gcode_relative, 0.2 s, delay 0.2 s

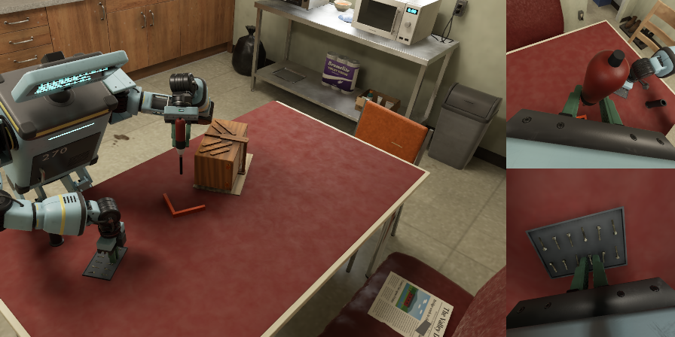R 515 -90 15, 0 0 -100, -55 83 0, 10. L 522 200 360, 52 -48 -71, -68 -73 0, 33. Base. Camera 1482 -586 1174, -51 63 -59, 73 68 8

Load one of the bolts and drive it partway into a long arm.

T1 G91 G1 X0.0 Y0.0 Z0.0 A0.1 B0.2 C0.0 S0.0
T2 G91 G1 X0.0 Y0.0 Z0.0 A0.0 B0.0 C0.0 S22.6
